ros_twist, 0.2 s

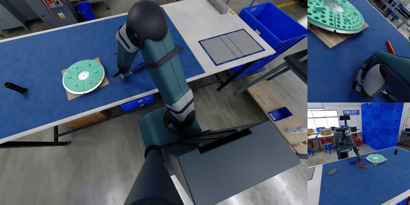R 499 231 0, -19 6 -98, 95 24 -17, 0, tips 18 41 106, 19 53 107, 6 45 63. Base. Camera -7 155 676, 34 -12 -93, -33 -95 0

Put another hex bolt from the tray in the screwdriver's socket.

twist: {linear: {x: -0.002, y: -0.005, z: -0.002}, angular: {x: -0.07, y: 0.21, z: -0.03}}
gripper: {position: 0.000}
thumb: {thumb_x: 0.000, thumb_y: 0.000, thumb_z: 0.000}
index: {index_x: 0.000, index_y: 0.000, index_z: 0.000}
middle: {middle_x: 0.000, middle_y: 0.000, middle_z: 0.000}
cmd_vel: {linear: {x: 0.000, y: 0.000}, angular: {z: 0.00}}
